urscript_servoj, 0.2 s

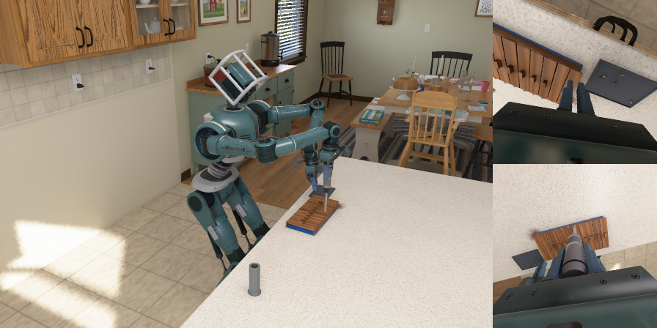R joints 97 15 -84 71 -86 99 60, 531 -52 239, 0 0 -100, -6 -100 0, 33. L joints 98 42 -117 121 -111 60 -87, 416 131 72, 24 -11 -96, -12 98 -14, 9. Torso joints 346. Base. Camera 1035 -1652 985, -45 80 -39, 87 49 0
servoj([1.6873, 0.2574, -1.4720, 1.2399, -1.5051, 1.7301, 1.0545]) # right
rq_move(180) # right
servoj([1.7135, 0.7311, -2.0490, 2.1120, -1.9383, 1.0430, -1.5162]) # left
rq_move(233) # left
set_torso([0.346])
set_base([0.000, 0.000, 0.0000])

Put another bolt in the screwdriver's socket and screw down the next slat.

servoj([1.6967, 0.2547, -1.4678, 1.2349, -1.4998, 1.7394, 1.0537]) # right
rq_move(255) # right
servoj([1.7941, 0.7833, -2.1309, 2.1174, -1.8403, 0.9844, -1.9719]) # left
set_torso([0.341])
set_base([0.000, 0.000, -0.0002])
